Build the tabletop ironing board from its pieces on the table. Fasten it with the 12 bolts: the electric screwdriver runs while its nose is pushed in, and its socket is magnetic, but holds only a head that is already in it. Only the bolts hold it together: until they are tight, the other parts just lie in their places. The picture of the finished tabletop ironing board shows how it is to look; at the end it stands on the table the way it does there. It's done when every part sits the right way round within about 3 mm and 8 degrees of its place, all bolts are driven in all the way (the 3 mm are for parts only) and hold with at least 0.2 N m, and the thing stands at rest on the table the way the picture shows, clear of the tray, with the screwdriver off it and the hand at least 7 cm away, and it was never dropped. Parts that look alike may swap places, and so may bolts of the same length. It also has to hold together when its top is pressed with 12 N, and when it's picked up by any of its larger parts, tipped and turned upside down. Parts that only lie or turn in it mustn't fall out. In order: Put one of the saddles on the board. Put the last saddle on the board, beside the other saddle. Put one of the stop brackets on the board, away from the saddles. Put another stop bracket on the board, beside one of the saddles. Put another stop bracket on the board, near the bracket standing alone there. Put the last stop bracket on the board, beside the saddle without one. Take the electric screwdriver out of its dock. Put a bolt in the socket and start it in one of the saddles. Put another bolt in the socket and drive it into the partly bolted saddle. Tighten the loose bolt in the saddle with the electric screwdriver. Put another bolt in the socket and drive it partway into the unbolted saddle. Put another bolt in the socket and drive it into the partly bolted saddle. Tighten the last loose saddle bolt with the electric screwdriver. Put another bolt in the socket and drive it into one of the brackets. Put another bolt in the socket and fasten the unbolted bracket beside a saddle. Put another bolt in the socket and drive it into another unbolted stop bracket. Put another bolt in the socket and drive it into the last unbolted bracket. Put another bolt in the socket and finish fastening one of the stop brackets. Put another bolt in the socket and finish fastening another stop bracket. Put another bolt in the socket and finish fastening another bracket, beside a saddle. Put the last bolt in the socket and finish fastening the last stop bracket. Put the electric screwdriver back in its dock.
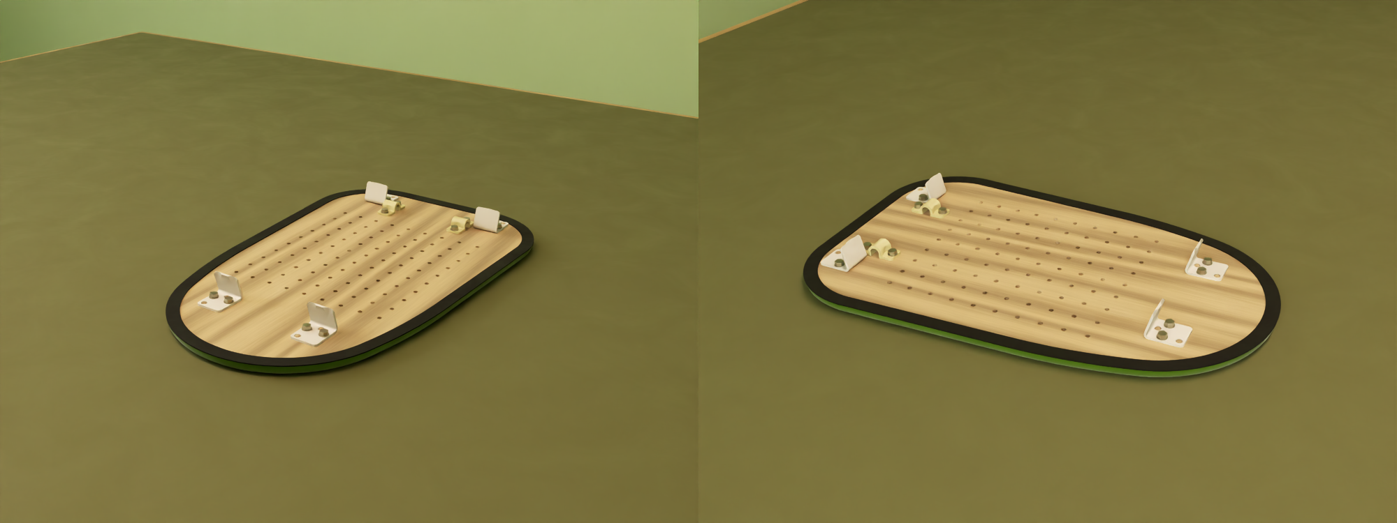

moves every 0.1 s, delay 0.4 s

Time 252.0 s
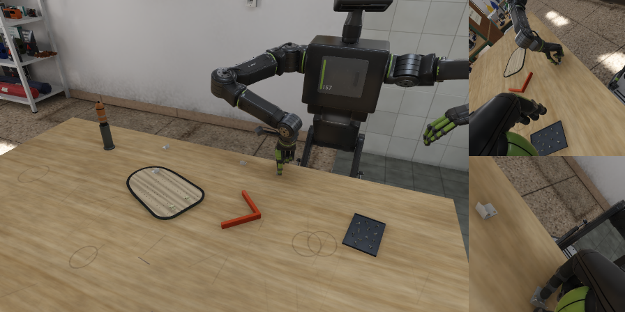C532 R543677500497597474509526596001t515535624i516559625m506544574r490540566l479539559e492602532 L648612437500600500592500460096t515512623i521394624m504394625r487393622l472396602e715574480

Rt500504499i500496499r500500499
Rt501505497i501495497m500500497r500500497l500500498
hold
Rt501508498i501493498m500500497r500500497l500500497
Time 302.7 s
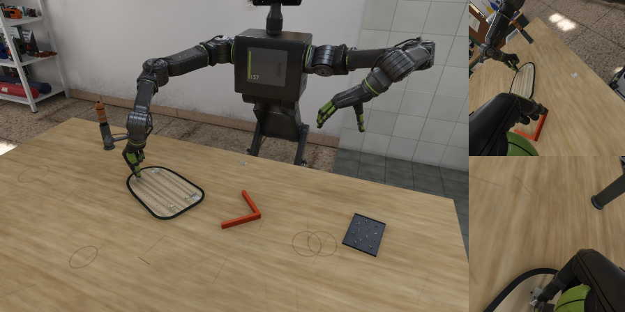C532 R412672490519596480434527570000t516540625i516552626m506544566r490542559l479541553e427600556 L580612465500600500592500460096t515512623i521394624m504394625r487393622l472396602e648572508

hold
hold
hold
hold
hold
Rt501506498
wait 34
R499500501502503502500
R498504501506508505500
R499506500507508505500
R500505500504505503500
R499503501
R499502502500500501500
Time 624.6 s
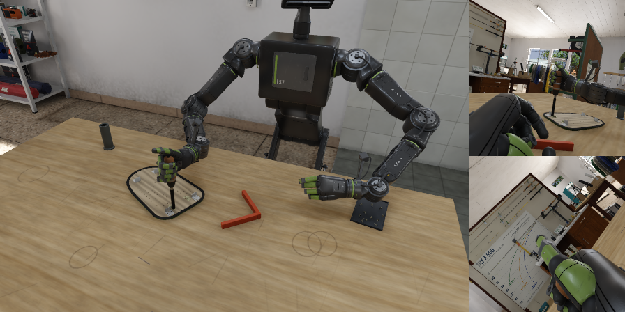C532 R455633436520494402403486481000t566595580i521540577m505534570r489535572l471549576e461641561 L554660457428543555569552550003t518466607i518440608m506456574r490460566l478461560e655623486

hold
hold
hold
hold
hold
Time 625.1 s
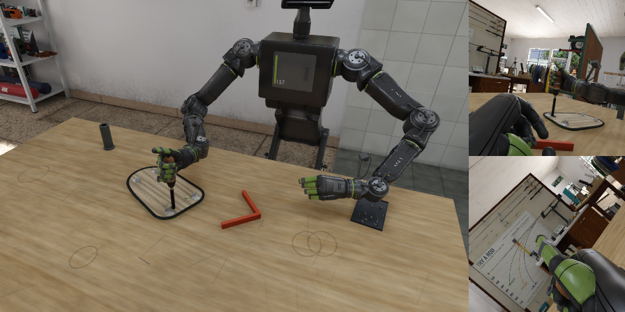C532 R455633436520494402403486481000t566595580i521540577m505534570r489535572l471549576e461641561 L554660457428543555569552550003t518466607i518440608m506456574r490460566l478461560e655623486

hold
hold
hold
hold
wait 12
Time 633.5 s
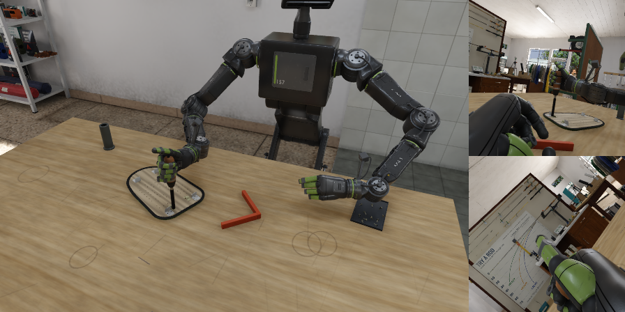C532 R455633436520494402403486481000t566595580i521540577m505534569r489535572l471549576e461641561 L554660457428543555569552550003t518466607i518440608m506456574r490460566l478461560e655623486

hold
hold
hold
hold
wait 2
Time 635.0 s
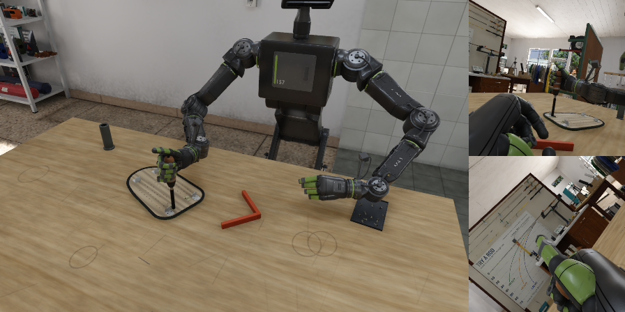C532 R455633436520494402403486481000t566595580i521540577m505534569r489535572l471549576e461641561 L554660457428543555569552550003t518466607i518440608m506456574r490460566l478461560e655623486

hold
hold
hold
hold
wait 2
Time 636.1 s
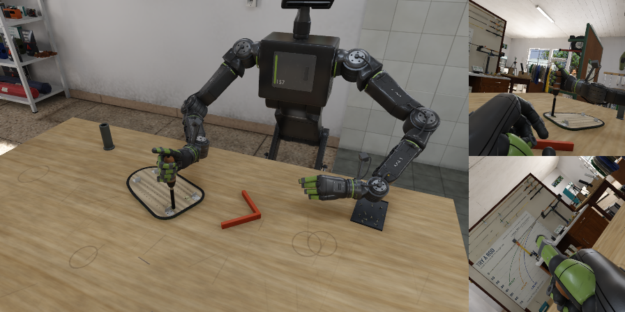C532 R455633436520494402403486481000t566595580i521540577m505534569r489535572l471549576e461641561 L554660457428543555569552550003t518466607i518440608m506456574r490460566l478461560e655623486

hold
hold
hold
hold
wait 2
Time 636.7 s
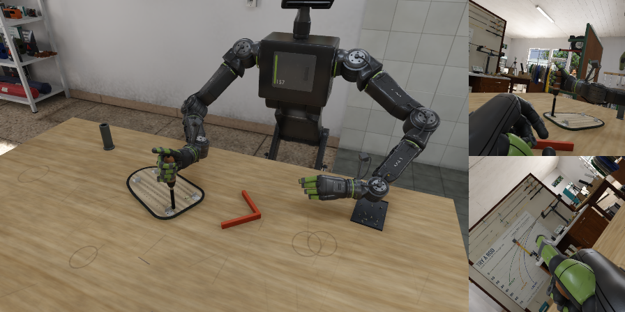C532 R455633436520494402403486481000t566595580i521540577m505534569r489535572l471549576e461641561 L554660457428543555569552550003t518466607i518440608m506456574r490460566l478461560e655623486

hold
hold
hold
hold
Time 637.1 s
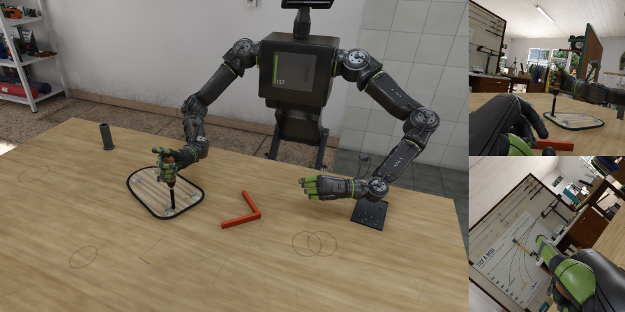C532 R455633436520494402403486481000t566595580i521540577m505534569r489535572l471549576e461641561 L554660457428543555569552550003t518466607i518440608m506456574r490460566l478461560e655623486

Rr500500496
hold
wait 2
Rl500499498
hold
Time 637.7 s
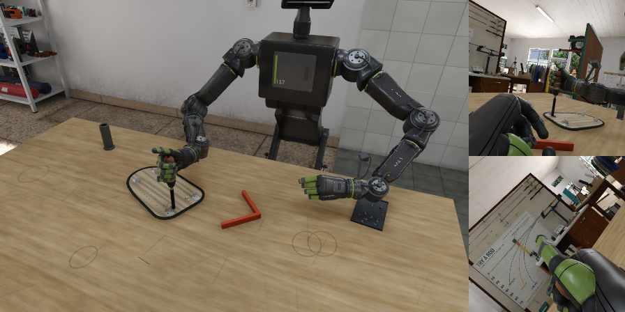C532 R455633436520494402403486481000t566595580i521540577m505534569r489535572l471549576e461641561 L554660457428543555569552550003t518466607i518440608m506456574r490460566l478461560e655623486

hold
hold
hold
R502499501500500501500 L503499501499501499500
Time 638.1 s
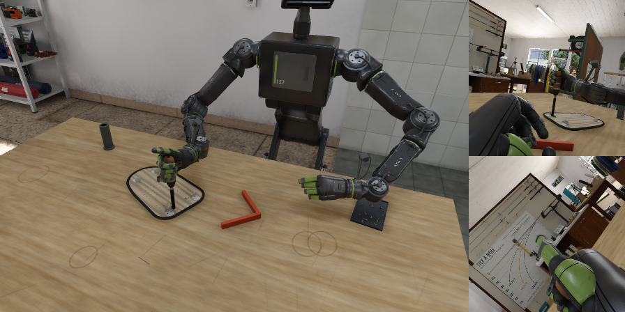C532 R455633436520494402403486481000t566595580i521540576m505534569r489534571l471548576e461641561 L554660457428543555569552550003t518466607i518440608m506456574r490460566l478461560e655623486

R507500500500500504500 L511500500496502496500
R512501500501500507500 L522501498493503492500
R514502500501500508500 L533502497490504487500
R514502499501500509500 L540504497488505484500
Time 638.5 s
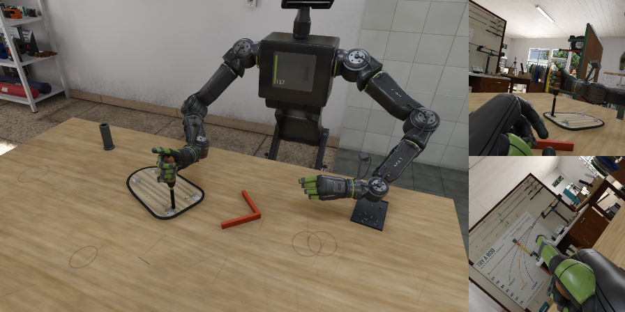C532 R455633436520494402403486481000t566595580i521540576m505534569r489534571l471548576e461641561 L554660457428543555569552550003t518466607i518440608m506456574r490460566l478461560e655623486

R513502499501500509500 L543504497487505483500
R513502500501499508500 L543504497487505483500
R514503500501499508500 L543505497486506483500
R514504499501500509500r500501496e503499495 L543505497486506482500
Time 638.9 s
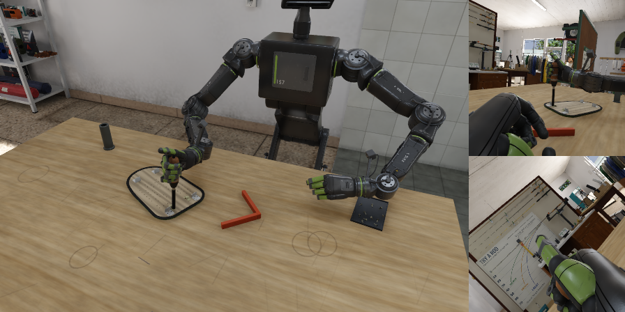C532 R460634435521497402405476480000t566595580i521540576m505533569r489534571l471548576e462642560 L565662456438559552579547540003t518466607i518440608m506456574r490460566l478461560e662615487

R513504499501500509500i501500496 L544504497486506482500
R511502500500500508500 L543503497486506482500
R507499501500500505500 L543504497487506482500
R504493501500500502500m500501495 L541507497487506483500
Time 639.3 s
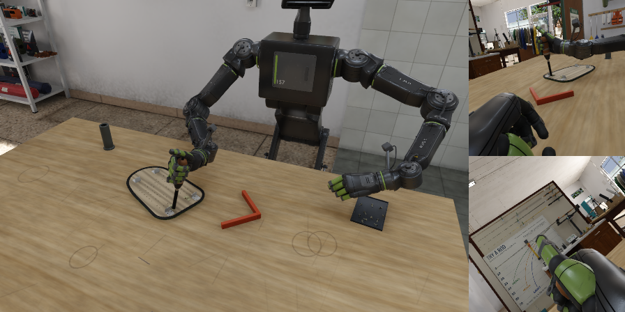C532 R466636434522502402409464479000t566595580i521540576m505533569r489534571l471548576e463642559 L585666453460582541591532525003t518466607i518440608m506456574r490460566l478461560e670605491

R501485501 L536512499489505486500
R500480500 L526516501492503489500
R499479501 L513518502495502494500
R499482501 L503515501
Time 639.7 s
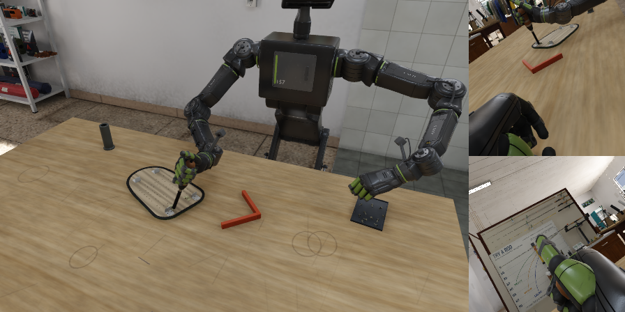C532 R470638433521505402413455479000t566595580i522540576m505533569r489534571l471548576e464642558 L605669450486596525599511512003t518466607i518440608m506456574r490460566l478461560e676600497

R499489501501500501500 L500508501
L499501501
hold
hold
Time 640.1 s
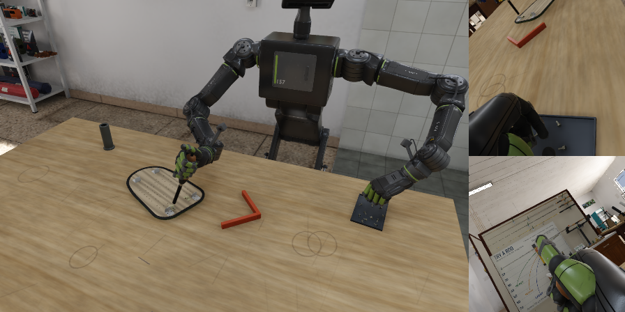C532 R471630433521505402413455479000t566595580i522540576m505533569r489534571l471548576e462640557 L615676449499599514600500507003t518466607i518440608m506456574r490460566l478461560e677600498

hold
hold
hold
hold
hold
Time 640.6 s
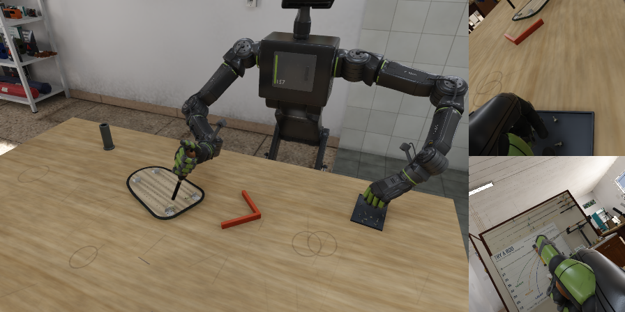C532 R471629433521506402413455478000t566595580i522540576m505533569r489534571l471548576e462640557 L615678449499599514600500507003t518466607i518440608m506456574r490460566l478461560e677600498

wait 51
L499500503500501500500
L497504506500504500500
L497507507500505500500
L498506504
L500504502
L500504501
L500504501
L500503501
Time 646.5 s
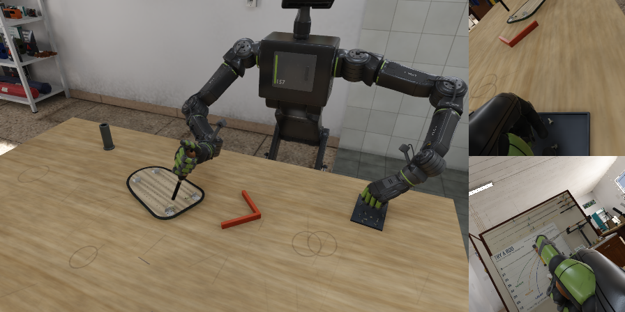C532 R471629433521506402413455478000t566595580i522540576m505533569r489534571l471548576e462640557 L614680451500599515600500503003t518466607i518440608m506456574r490460566l478461560e676601497

L500502502
L500501502
L500501502
L500500501
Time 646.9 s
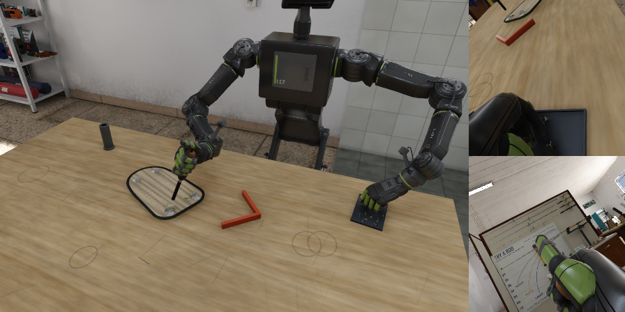C532 R471629433521506402413455478000t566595580i522540576m505533569r489534571l471548576e462640557 L614682451500599515600500502003t518466607i518440608m506456574r490460566l478461560e676602497

hold
hold
hold
hold
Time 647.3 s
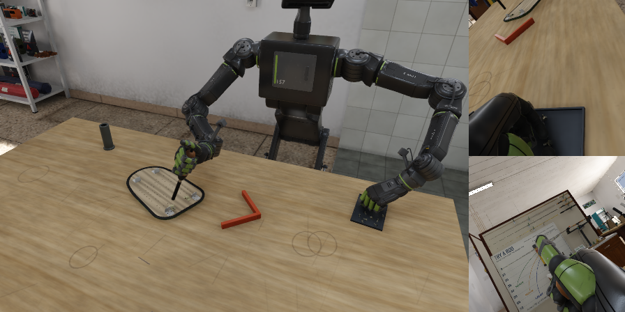C532 R471629433521506402413455478000t566595580i522540576m505533569r489534571l471548576e462640557 L614683451499599515600500503003t517466606i518440608m506456574r490460566l478461560e676602497

hold
Lt499501500
L500500501t499500500i500501500
L500501501t500497499i501503499m500500498r500499498l501500498
L500502501t501496498i501505498m500500497r500500497
Lm500500497r500500497l501499497
Lt500497499m500500497r500500497
Li500501500m500500497r500500497l501500497
Li500501500m500500497r500500497l500500498
Lt500499500i500501500m500500497r500500497l500500498
Lt500499500i500501500m500500497r500499497l500500498
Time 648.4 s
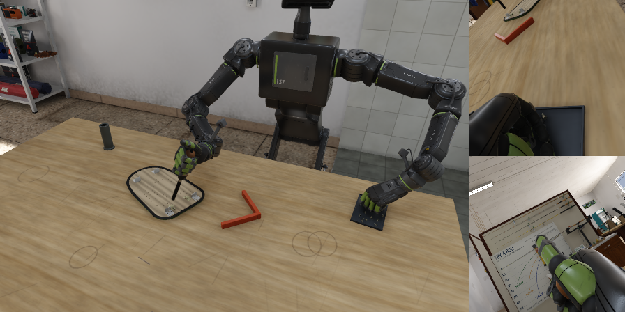C532 R471629433521506402413455478000t566595580i522540576m505533569r489534571l471548576e462640557 L614684451499599515600500503000t518462604i519444606m506456570r490460563l479460557e675602497

Li500501501m500500497l500499498
Lt500499501m500500497r500499498l500499498
Lt500498500i500501500
L500500502i500502500m500499498r499499498l500499499
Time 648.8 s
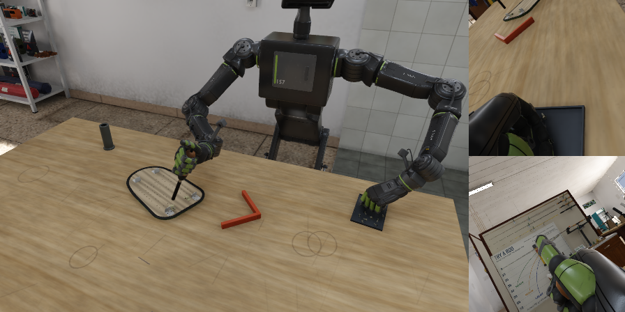C532 R471629433521506402413455478000t566595580i522540576m505533569r489534571l471548576e462640557 L614684451499599515600500503000t518461604i519446605m507456567r490460559l479460554e675602497

Ll500499499
Lt500498500m500499499r500499499
Lr500498499
L500499502r500499500
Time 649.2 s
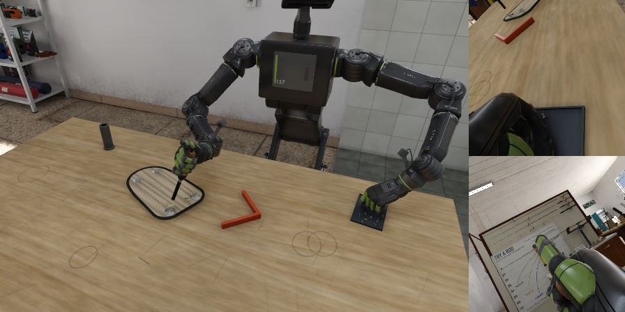C532 R471629433521506402413455478000t566595580i522540576m505533569r489534571l471548576e462640557 L614684451499599515600500503000t518460604i519446606m507456563r490459557l479459552e675602497

L499497501i500501500m500500501
L499492501m500500502r500500501l500500501
L499487501t500499500r500501502
L500484501m500501502r500501502l501501502
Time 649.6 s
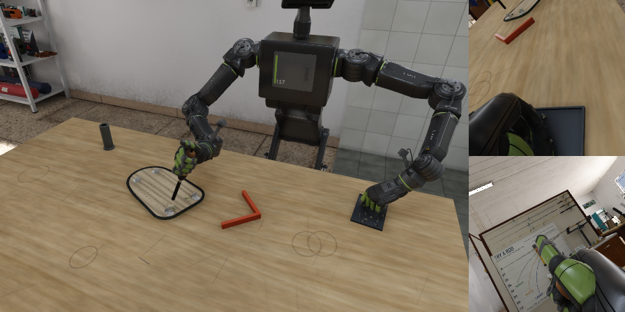C532 R471629433521506402413455478000t566595580i522540576m505533569r489534571l471548576e462640557 L614683451499599515600500503000t518460605i519446606m507455563r490457556l478458551e675602497

L500485501m500501502r500501502
L499489501
hold
Lm500500501
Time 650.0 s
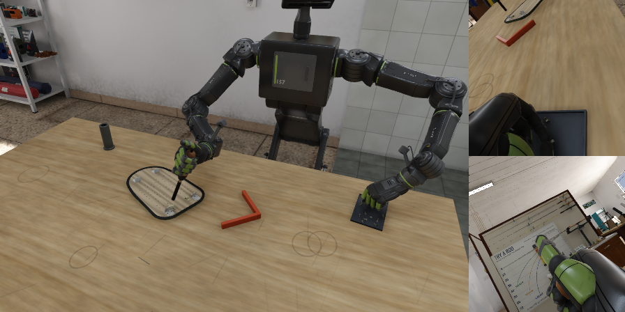C532 R471629433521506402413455478000t566595580i522540576m505533569r489534571l471548576e462640557 L614679451499599515600500503000t518460605i519446607m507455565r490458558l478459552e676601498

hold
hold
hold
hold
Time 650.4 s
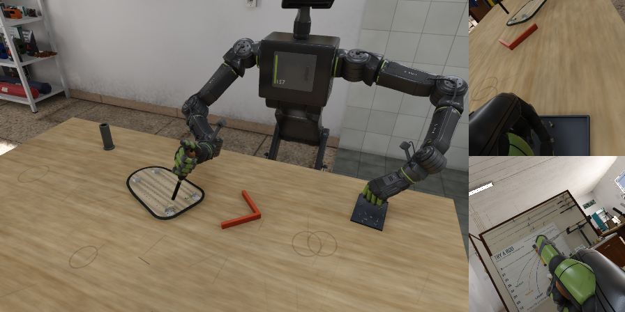C532 R471629433521506402413455478000t566595580i522540576m505533569r489534571l471548576e462640557 L614677451499599515600500503000t518460605i519446607m507456566r490459559l479459553e677600498

hold
hold
hold
hold
Ll500500501
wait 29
R503497504500500500500 L496497502502500500500
R509493509499499499500 L489495504505499502500
R516489516497498497500 L478492507510498504500
R524485522495498496500 L468490510515496505500e486503484
R529482526495498495500 L460488512518495507500
R531480528494497495500e500506509 L457487511519495508500
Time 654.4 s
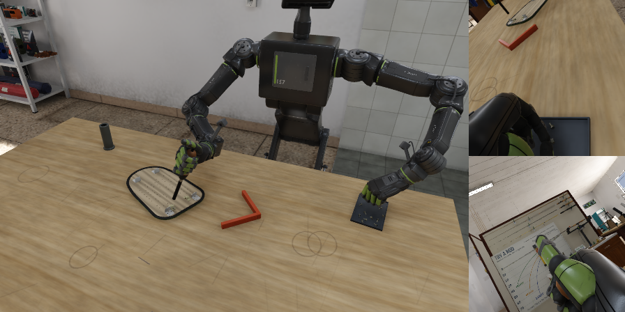C532 R473628434522505403413455478000t566595580i522540576m505533569r489534571l471548576e462641558 L612676452498598518600501503000t518460605i519446607m507456566r490459559l479459554e676601497

R532480529494496495500 L457487511520495508500
R534479529494496495500 L457487511520495507500
R535478528494497495500 L456487512520495507500
R534477527493497495500 L454487512520495508500
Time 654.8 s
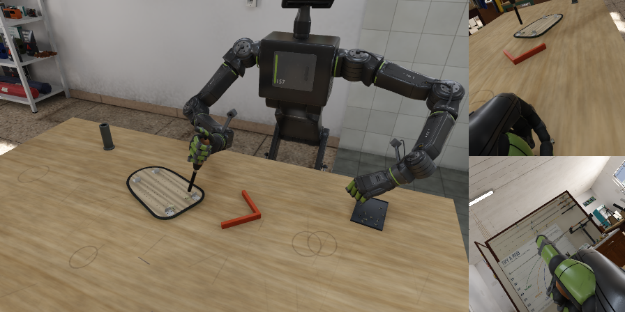C532 R485621444525495403411460479000t566595580i522540576m505533569r489534571l471548576e462644563 L596672457488590542599508511000t518460605i519446607m507456567r490459559l479459554e669603490

R533477527493496494500 L454487513520495508500
R533478529494496494500e512509498 L456487513520495508500
R533480530494497495500 L456487513520494508500
R532481529493497495500 L455488513520494507500
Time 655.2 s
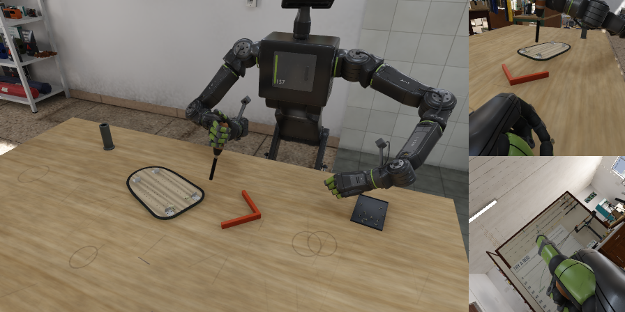C532 R500612456529484405409465478000t566595580i522540576m505533569r489534571l471548576e466648564 L576666463476571566597514521000t518460605i519446607m507456567r490459559l479459554e660608484

R532481529493497495500 L455489513519495507500
R532479529494496495500e520509494 L456490512519495507500
R532478529494496495500 L462491511517495506500
R533476529494497495500 L473492509512496505500
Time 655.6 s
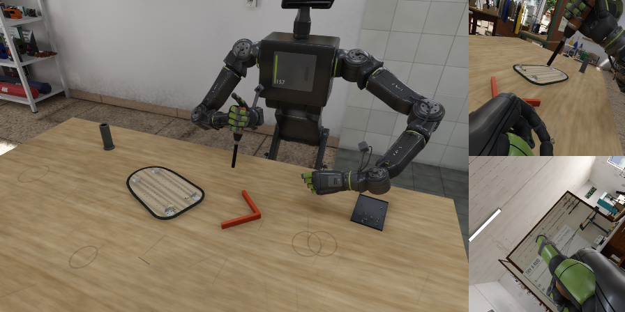C532 R514603468531473409407470477000t566595580i522540576m505533569r489534571l471548576e472653564 L557660469464545581593515533000t518460605i519446607m507456567r490459559l479459554e650615480

R534477528494497494500 L484495507507498503500
R534478526494497495500i500500496e531507488 L493497504
R529482522494497496500
R520486516496498497500
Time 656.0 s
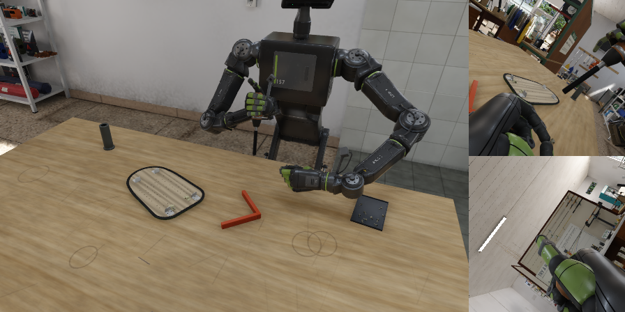C532 R529594480533462413406475475000t566595580i522540576m505533568r489534571l471548576e482658561 L541655474456521587590513542000t518460605i519446607m507456567r490459559l479459554e642622479

R511492510498498498500
R504496506
hold
R500498501499500500500
